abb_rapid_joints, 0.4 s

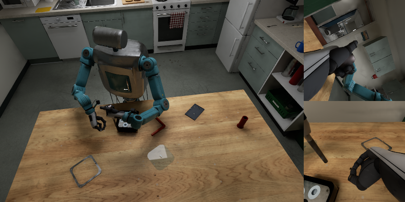R joints 51 13 -45 101 42 -77 64, 505 52 885, -27 58 -77, 96 14 -23, 0, tips 19 42 106, 19 53 108, 6 45 63. L joints 41 29 -20 96 133 -68 36, 452 89 1097, -62 -71 33, -73 68 6, 0, tips 66 -95 79, 21 -31 69, 5 -32 60. Torso joints 251. Base. Camera 1044 592 1902, -63 -22 -75, -31 95 -3
T_ROB_R: MoveAbsJ [51.4,12.5,-45.5,100.6,42.0,-77.4,63.9], vmax, fine, tool0;
T_ROB_R: g_MoveTo 0.0;
T_ROB_R: Set_thumb [19.2,41.6,106.4];
T_ROB_R: Set_index [19.4,53.4,107.9];
T_ROB_R: Set_middle [6.4,45.0,62.9];
T_ROB_L: MoveAbsJ [40.6,28.9,-19.8,96.1,132.9,-67.6,36.4], vmax, fine, tool0;
T_ROB_L: g_MoveTo 0.0;
T_ROB_L: Set_thumb [66.1,-95.0,79.0];
T_ROB_L: Set_index [21.1,-31.1,69.3];
T_ROB_L: Set_middle [4.6,-31.6,59.8];
Set_torso [250.7];
Set_base [0.0,0.0,0.0];

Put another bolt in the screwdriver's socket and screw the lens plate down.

T_ROB_R: MoveAbsJ [48.1,13.5,-41.9,98.9,51.3,-70.9,56.5], vmax, fine, tool0;
T_ROB_R: Set_thumb [21.2,57.5,96.3];
T_ROB_R: Set_index [22.3,37.4,94.9];
T_ROB_R: Set_middle [6.4,45.0,62.8];
T_ROB_L: MoveAbsJ [40.8,29.0,-19.8,96.2,132.8,-67.7,36.4], vmax, fine, tool0;
T_ROB_L: Set_thumb [64.4,-95.7,79.5];
T_ROB_L: Set_index [21.6,-32.0,65.3];
T_ROB_L: Set_middle [5.2,-33.9,58.1];
